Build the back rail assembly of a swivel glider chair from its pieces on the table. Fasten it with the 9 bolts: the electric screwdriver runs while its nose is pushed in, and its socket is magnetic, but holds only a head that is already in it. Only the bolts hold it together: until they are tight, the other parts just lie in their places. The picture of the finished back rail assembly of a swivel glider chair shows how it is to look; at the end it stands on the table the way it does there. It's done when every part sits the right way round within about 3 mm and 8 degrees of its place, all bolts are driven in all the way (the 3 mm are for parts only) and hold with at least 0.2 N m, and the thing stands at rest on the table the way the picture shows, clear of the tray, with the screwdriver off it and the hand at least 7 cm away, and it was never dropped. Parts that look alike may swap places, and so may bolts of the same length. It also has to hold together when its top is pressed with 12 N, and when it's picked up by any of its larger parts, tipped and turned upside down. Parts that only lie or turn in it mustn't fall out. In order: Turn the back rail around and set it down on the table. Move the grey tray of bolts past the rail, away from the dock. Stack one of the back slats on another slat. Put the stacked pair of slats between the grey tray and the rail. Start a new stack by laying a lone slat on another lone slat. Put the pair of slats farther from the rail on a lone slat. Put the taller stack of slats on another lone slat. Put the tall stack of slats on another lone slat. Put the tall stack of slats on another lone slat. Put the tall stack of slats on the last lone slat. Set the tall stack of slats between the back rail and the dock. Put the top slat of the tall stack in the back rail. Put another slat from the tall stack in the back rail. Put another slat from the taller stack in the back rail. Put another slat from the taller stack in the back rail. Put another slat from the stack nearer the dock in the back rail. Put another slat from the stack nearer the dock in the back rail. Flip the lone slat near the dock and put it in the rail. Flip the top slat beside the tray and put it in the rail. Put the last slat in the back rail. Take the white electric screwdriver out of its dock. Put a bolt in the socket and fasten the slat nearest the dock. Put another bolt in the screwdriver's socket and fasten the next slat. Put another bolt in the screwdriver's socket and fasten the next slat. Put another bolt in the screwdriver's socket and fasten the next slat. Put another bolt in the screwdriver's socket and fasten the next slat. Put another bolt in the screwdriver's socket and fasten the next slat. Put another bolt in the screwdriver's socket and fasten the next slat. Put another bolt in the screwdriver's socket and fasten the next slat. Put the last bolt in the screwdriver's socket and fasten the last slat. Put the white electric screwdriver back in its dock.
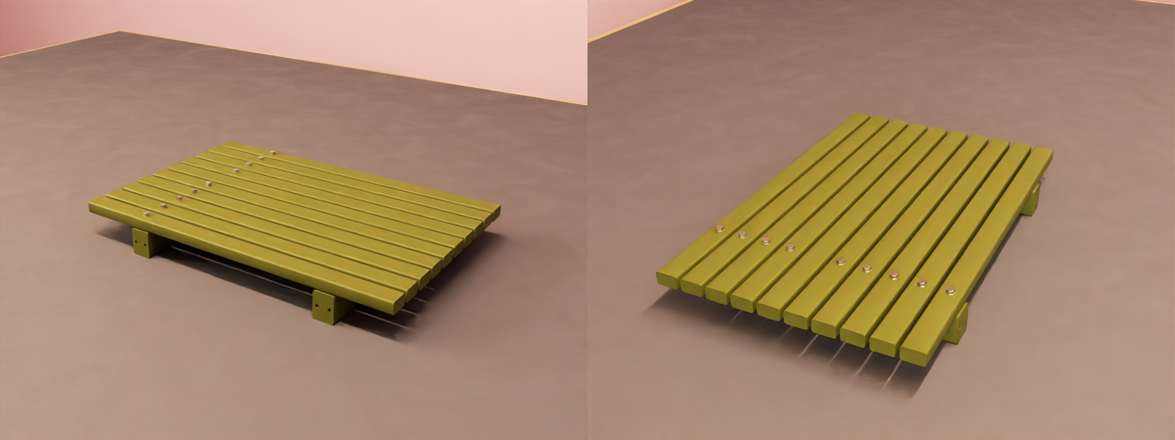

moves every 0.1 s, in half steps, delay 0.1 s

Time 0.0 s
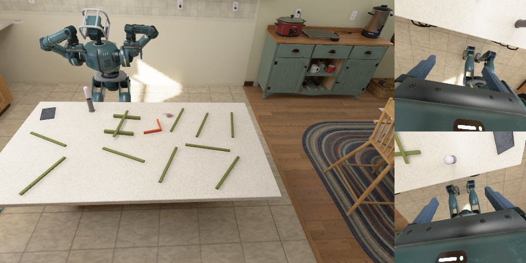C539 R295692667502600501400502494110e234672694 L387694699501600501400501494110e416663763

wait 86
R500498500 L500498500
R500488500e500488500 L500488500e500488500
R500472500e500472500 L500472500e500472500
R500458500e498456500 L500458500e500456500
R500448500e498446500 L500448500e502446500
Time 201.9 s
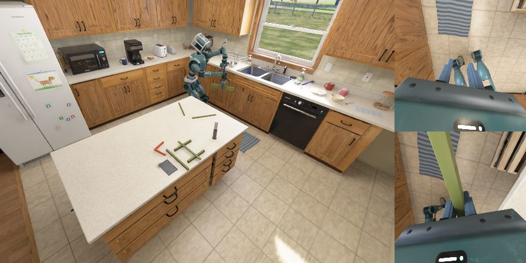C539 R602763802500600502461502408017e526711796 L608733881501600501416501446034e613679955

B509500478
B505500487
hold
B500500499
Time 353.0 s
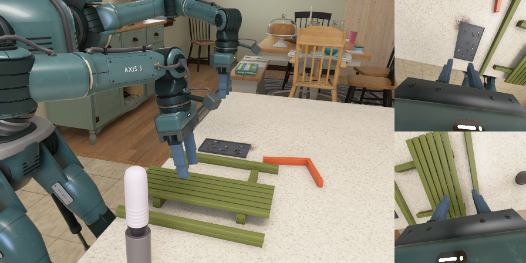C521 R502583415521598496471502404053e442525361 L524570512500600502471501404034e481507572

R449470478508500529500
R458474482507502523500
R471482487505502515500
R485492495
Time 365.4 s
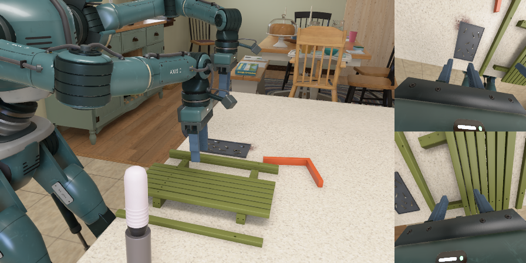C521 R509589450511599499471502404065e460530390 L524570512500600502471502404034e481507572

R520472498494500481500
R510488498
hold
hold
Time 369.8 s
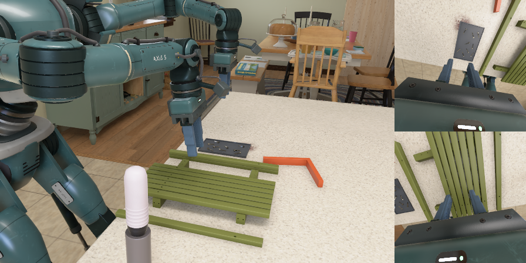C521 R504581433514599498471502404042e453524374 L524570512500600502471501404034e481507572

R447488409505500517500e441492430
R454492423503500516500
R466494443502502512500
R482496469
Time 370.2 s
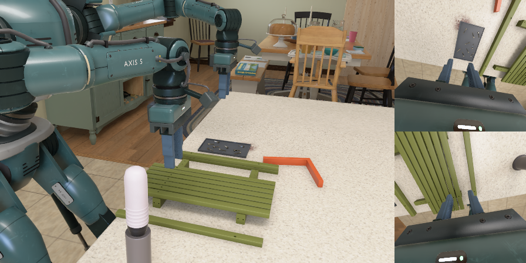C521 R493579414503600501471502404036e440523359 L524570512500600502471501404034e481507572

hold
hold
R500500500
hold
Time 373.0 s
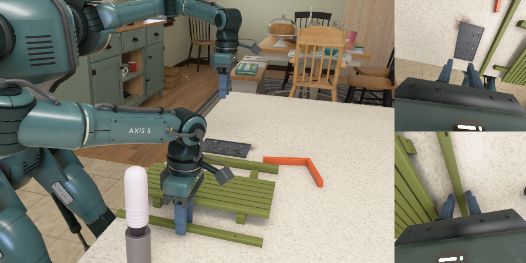C521 R500609402500600502471502404030e440537361 L524570512500600502471501404034e482506572

hold
hold
hold
hold
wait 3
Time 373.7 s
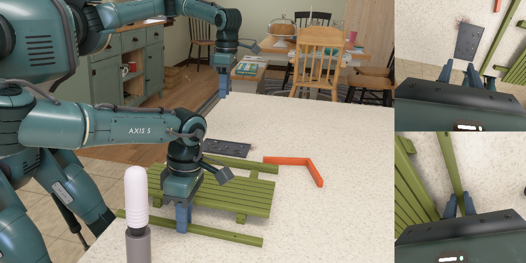C521 R500609402500600502471502404017e440537361 L524570512500600502471501404034e482506572

hold
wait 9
R500496500 L499494494494498501500
R498486500 L495486483487496505500
R500464500 L490474469475492509500
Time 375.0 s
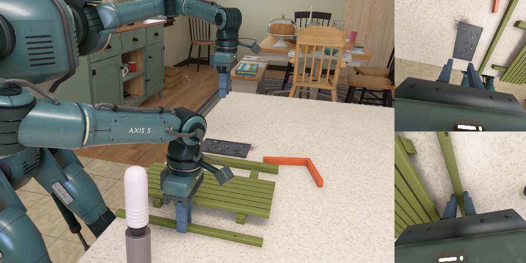C521 R500608402500600502471502404017e440537361 L524569511499600498472498404034e481506572

R502436500 L483462456462488514500
R501418506506502499500e493462487 L479452447455484519500
R499414516517506495500 L477448443453484521500
R501418524531510492500 L476446442451484522500
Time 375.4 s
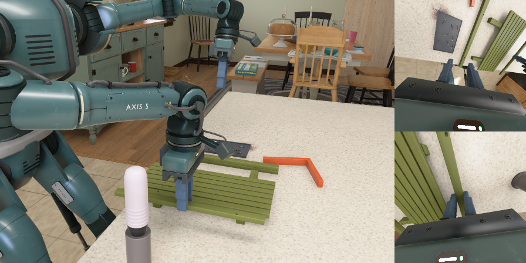C521 R500596402501600504470504405017e439531359 L520562502491596474481473406034e479508575

R502428532541514490500 L475446444452486524500
R505430538549516488500 L477444443452488526503
R505430538551516490500 L477442445452488528500
R503428538551516492500e465506476 L477442447454488527495
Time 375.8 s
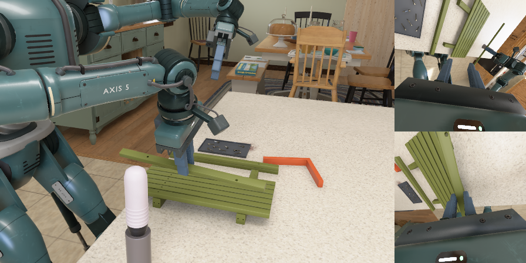C521 R501577410511592536461538416017e432530353 L514548488478574436502435424037e477511579

R501426538552516494500 L477440447455490529500e495516505
R503426538554514493500 L478438449453492532500
R503426538554512495500 L480436449453492530500e502534502
R503430534550512496500 L481444455457494529500e504548499
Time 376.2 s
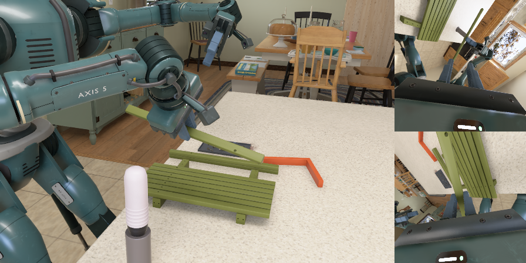C521 R501563417520574564456566439017e424533348 L510535478471546416521417448032e476515580

R504434530546510497500e481516496 L482448461463496528500
R503436526545508499500 L482450463466498525500
R502432528547506499500 L486462470471498520500
R502432532551506500500 L492478481478500514500
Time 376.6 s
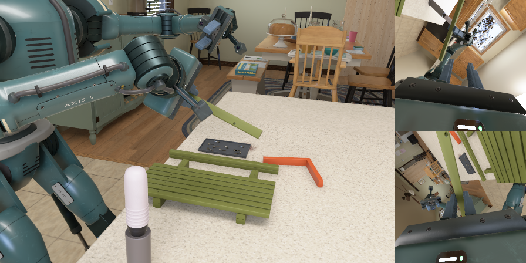C521 R502548424527545585453583470017e420536347 L506522468469513406541412475032e478526578

R502428532553504500500 L496486491487500507500
R500432529551504500500
R498446521539502500500 L500500498500500500500
R498462513527500501500
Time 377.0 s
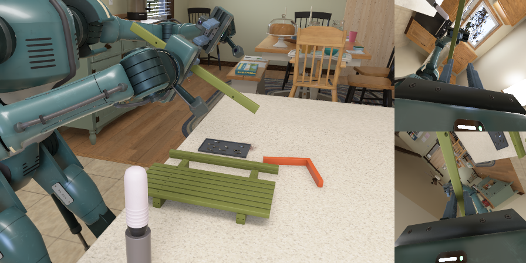C521 R502531432531507595452587509017e419545349 L505519466469501405547413484032e478534577

R501480506514500499500
hold
hold
hold
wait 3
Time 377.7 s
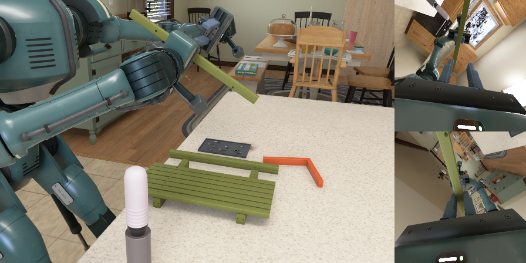C521 R502528433531498595452586517017e420548350 L505519466468501405547413483032e479534577

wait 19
L498500498
L491500485e503510493
L482502469e509520482
L466504443e517530470
L454504423e526538454
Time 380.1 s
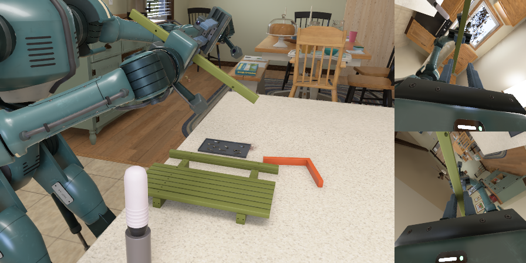C521 R502528433531498595453586517017e420548350 L503520462468501405547413483032e479536575

L450500414502498498500e530538445
L455496417
L464498432
L478502449
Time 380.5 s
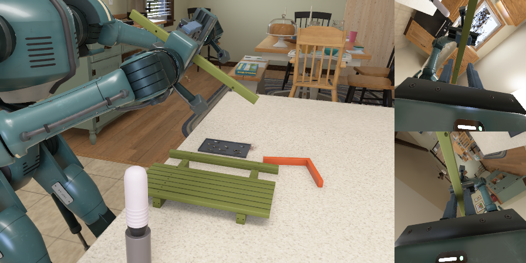C521 R502528433531498595452586517017e420548350 L493520444469502405546413483032e486543564

L489502467
L495500483
L496500493
hold
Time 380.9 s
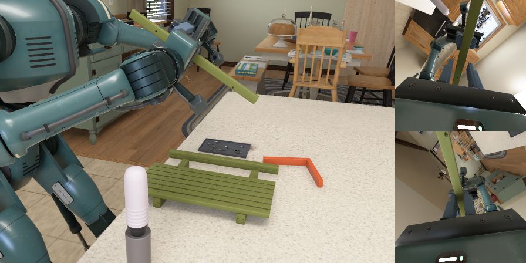C521 R502528433531498595452586517017e420548350 L490520436469502405546413483032e489542558

L500500498
L500500500500500500468
hold
hold
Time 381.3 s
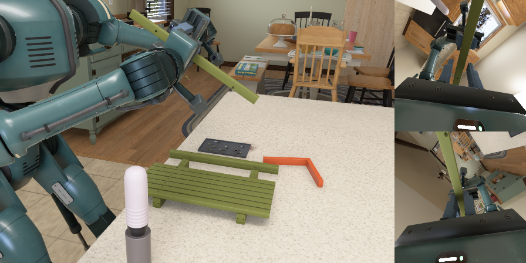C521 R502528433531498595452586517017e420548350 L490520436469502405546413483029e489542558

hold
hold
hold
L500500500
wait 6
R500500500502500500515
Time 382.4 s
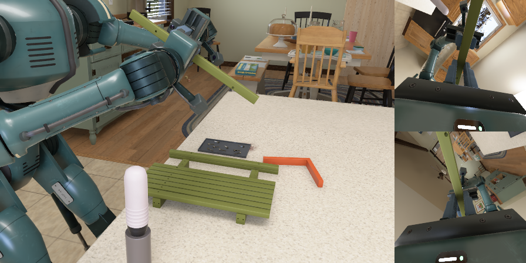C521 R502528433531498595453586517017e420548350 L490520436469502405546413483017e489542558

hold
hold
hold
hold
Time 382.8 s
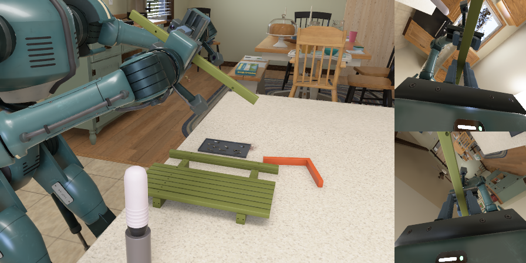C521 R502528433531498595453586517032e420548350 L490520436469502405546413483017e489542558

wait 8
R499498496
R495498483 L501500506
R489500464e478508494 L505500513
R479502437498500500500 L507500523
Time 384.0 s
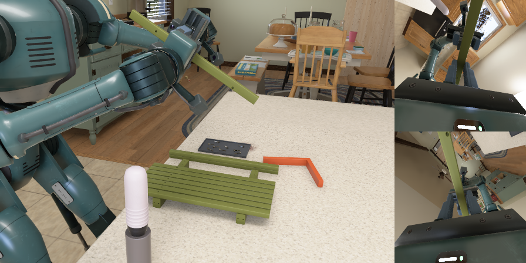C521 R501528432531498595453586517032e419548350 L490520436469502405546413483017e489542558

R472508422492500500500e454502483 L509504527502500500500
R470518429480500500500e458494482 L511512526507500495500
R468532441465498501504 L515526526516502489500
R468542453455496501500 L516546521528502478500
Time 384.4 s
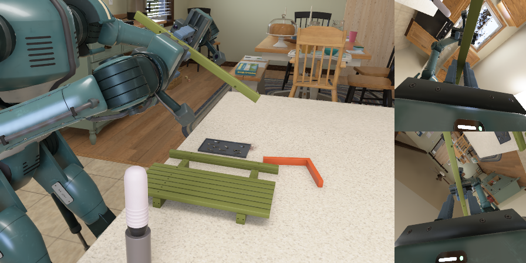C521 R496530416531505595453587511032e410549346 L492521442469505405545413481017e487542562

R469546459449496500500 L518562517539502472500
R468548462447494500497 L520570517545504469500
R468548462447492502500 L520572518547506468500
R469546459447492502500 L518572519545508471500
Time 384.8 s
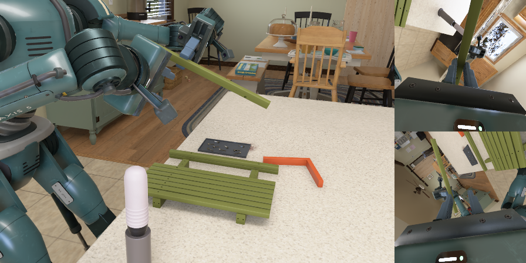C521 R489539406528539588453585477033e404540342 L496534446471536411527414456017e488534564

R469546459447490502500 L518572521545508471500
R469544459450490504500 L518570521545510471500e517462472
R467546458448488504500 L519568523548512472500
R467544456450486506500 L519564525548512474500
